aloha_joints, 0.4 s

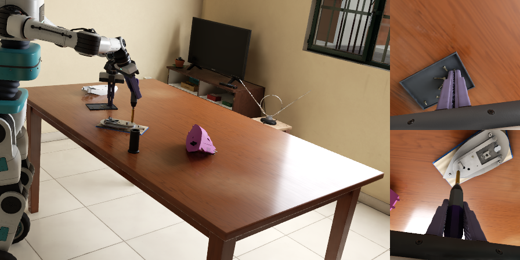R joints 84 25 -95 94 -117 64 -130, 566 -29 167, 41 20 -89, -43 90 0, 29. L joints 43 49 -56 86 66 -81 -66, 469 304 16, -1 -10 -99, 100 -9 0, 2. Torso joints 407. Base. Camera 335 -2084 726, 24 92 -32, 97 -21 12
[0.743, 0.850, -0.984, 1.501, 1.161, -1.409, -1.148, 0.01, 1.462, 0.435, -1.665, 1.637, -2.042, 1.112, -2.267, 0.23, 0.407, 0.000, 0.000, 0.000]

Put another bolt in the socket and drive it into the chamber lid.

[0.747, 0.859, -0.978, 1.522, 1.165, -1.419, -1.139, 0.00, 1.457, 0.433, -1.668, 1.635, -2.048, 1.107, -2.265, 0.15, 0.407, 0.000, 0.000, 0.000]
